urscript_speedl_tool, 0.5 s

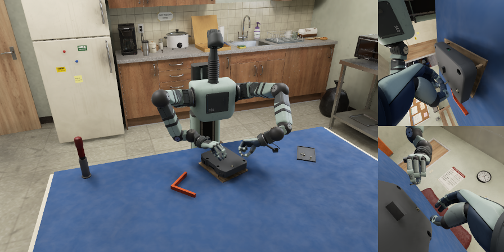R 140 751 1158, 50 72 -49, 51 -70 -50, 18, tips 13 24 105, 20 55 105, 5 54 106, -8 34 56. L 241 755 1174, -63 63 -45, 58 -1 -81, 0, tips 15 -33 90, 16 -45 91, 5 -37 58, -8 -35 51. Base. Camera 1615, -1 44 90, 100 3 0

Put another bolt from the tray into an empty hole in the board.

speedl(in_tool([0.000, 0.000, 0.000, 0.00, 0.00, 0.00]), a=5) # right
rq_move(197) # right
set_thumb([0.000, 0.000, 0.000]) # right
set_index([0.000, 0.000, 0.000]) # right
set_middle([0.000, 0.000, 0.000]) # right
set_ring([0.000, 0.000, 0.000]) # right
speedl(in_tool([0.036, -0.005, 0.007, 0.03, -0.01, -0.01]), a=5) # left
rq_move(254) # left
set_thumb([0.000, 0.000, 0.000]) # left
set_index([0.000, 0.000, 0.000]) # left
set_middle([0.000, 0.000, 0.000]) # left
set_ring([0.000, 0.000, 0.000]) # left
set_base([0.000, 0.000, 0.000])
